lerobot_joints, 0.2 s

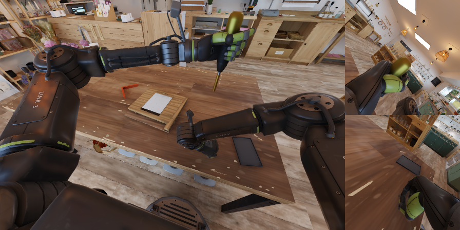R joints 94 3 -115 107 -103 101 3, 395 -44 27, 17 6 -98, 26 -97 -1, 0, tips 17 39 106, 19 52 108, 7 45 63, -10 43 56, -22 42 51. L joints 105 35 -97 94 31 24 159, 470 -71 449, -48 -87 7, -87 47 -15, 0, tips 36 -63 102, 20 -35 72, 5 -34 71, -9 -29 67, -21 -28 66. Torso joints 332. Base. Head 17 47. Camera 100 25 541, 65 20 -73, 29 -96 0
{"right_j1.pos": 94.2, "right_j2.pos": 3.4, "right_j3.pos": -115.5, "right_j4.pos": 106.7, "right_j5.pos": -103.2, "right_j6.pos": 101.2, "right_j7.pos": 3.0, "right_grip.pos": 0, "right_thumb_x.pos": 17.4, "right_thumb_y.pos": 39.5, "right_thumb_z.pos": 105.6, "right_index_x.pos": 19.1, "right_index_y.pos": 52.1, "right_index_z.pos": 107.6, "right_middle_x.pos": 6.6, "right_middle_y.pos": 45.0, "right_middle_z.pos": 62.6, "right_ring_x.pos": -10.0, "right_ring_y.pos": 43.1, "right_ring_z.pos": 55.9, "right_little_x.pos": -21.8, "right_little_y.pos": 41.7, "right_little_z.pos": 51.1, "left_j1.pos": 105.0, "left_j2.pos": 35.0, "left_j3.pos": -96.8, "left_j4.pos": 94.4, "left_j5.pos": 31.0, "left_j6.pos": 24.5, "left_j7.pos": 158.8, "left_grip.pos": 0, "left_thumb_x.pos": 36.0, "left_thumb_y.pos": -63.3, "left_thumb_z.pos": 102.4, "left_index_x.pos": 19.6, "left_index_y.pos": -35.1, "left_index_z.pos": 71.9, "left_middle_x.pos": 5.2, "left_middle_y.pos": -33.5, "left_middle_z.pos": 71.5, "left_ring_x.pos": -8.9, "left_ring_y.pos": -29.2, "left_ring_z.pos": 67.0, "left_little_x.pos": -21.1, "left_little_y.pos": -28.0, "left_little_z.pos": 66.4, "t1.pos": 332.1, "forward.pos": 0.0, "left.pos": 0.0, "turn_left.pos": 0.0, "pan.pos": 16.8, "tilt.pos": 46.8}

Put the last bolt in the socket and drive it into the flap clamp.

{"right_j1.pos": 96.1, "right_j2.pos": 6.4, "right_j3.pos": -114.6, "right_j4.pos": 111.1, "right_j5.pos": -105.8, "right_j6.pos": 98.8, "right_j7.pos": 2.4, "right_grip.pos": 0, "right_thumb_x.pos": 18.6, "right_thumb_y.pos": 42.4, "right_thumb_z.pos": 104.3, "right_index_x.pos": 19.7, "right_index_y.pos": 48.3, "right_index_z.pos": 105.3, "right_middle_x.pos": 6.6, "right_middle_y.pos": 44.8, "right_middle_z.pos": 63.3, "right_ring_x.pos": -10.2, "right_ring_y.pos": 43.4, "right_ring_z.pos": 55.6, "right_little_x.pos": -21.4, "right_little_y.pos": 41.7, "right_little_z.pos": 51.1, "left_j1.pos": 105.5, "left_j2.pos": 35.0, "left_j3.pos": -97.2, "left_j4.pos": 94.3, "left_j5.pos": 30.8, "left_j6.pos": 24.6, "left_j7.pos": 159.1, "left_grip.pos": 0, "left_thumb_x.pos": 34.5, "left_thumb_y.pos": -65.8, "left_thumb_z.pos": 101.3, "left_index_x.pos": 20.4, "left_index_y.pos": -43.2, "left_index_z.pos": 56.0, "left_middle_x.pos": 4.7, "left_middle_y.pos": -44.5, "left_middle_z.pos": 55.4, "left_ring_x.pos": -10.8, "left_ring_y.pos": -43.3, "left_ring_z.pos": 54.0, "left_little_x.pos": -22.0, "left_little_y.pos": -39.1, "left_little_z.pos": 47.5, "t1.pos": 332.2, "forward.pos": 0.1, "left.pos": 0.0, "turn_left.pos": 0.0, "pan.pos": 16.8, "tilt.pos": 46.8}
